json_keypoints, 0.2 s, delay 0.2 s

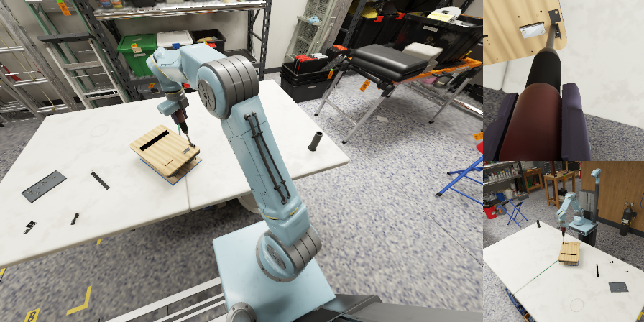R 613 192 270, 3 -3 -100, 56 -83 4, 34. Base. Camera 9 156 674, 59 -21 -78, -34 -94 0
{"arm": {"points": [609.7, 195.8, 390.2, 598.4, 214.6, 269.2, 628.6, 169.5, 271.5]}, "base": [0.0, 0.0, 0.000]}

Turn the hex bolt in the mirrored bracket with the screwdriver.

{"arm": {"points": [603.7, 213.7, 367.4, 598.7, 219.0, 245.7, 623.0, 182.8, 251.0]}}
